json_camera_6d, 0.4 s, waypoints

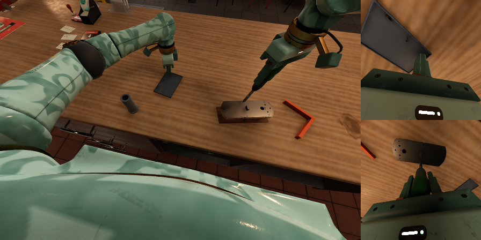R 268 -134 385, -1 41 91, -92 36 -17, 35. L -59 -250 626, 0 41 91, -12 -91 41, 0. Base. Camera 488, 0 -41 -91
{"right": {"position": [0.268, -0.134, 0.385], "rotation": [0.396, 0.838, -0.374, -0.918, 0.359, -0.168], "gripper": 0.035}, "left": {"position": [-0.059, -0.250, 0.626], "rotation": [-0.993, 0.104, -0.050, -0.116, -0.905, 0.409], "gripper": 0.000}, "base": [0.000, 0.000, 0.000]}

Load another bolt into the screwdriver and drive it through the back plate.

{"right": {"position": [0.267, -0.134, 0.385], "rotation": [0.396, 0.838, -0.374, -0.918, 0.359, -0.168], "gripper": 0.025}, "left": {"position": [-0.067, -0.243, 0.624], "rotation": [-0.993, 0.105, -0.051, -0.116, -0.904, 0.411], "gripper": 0.000}, "base": [0.000, 0.000, 0.000]}
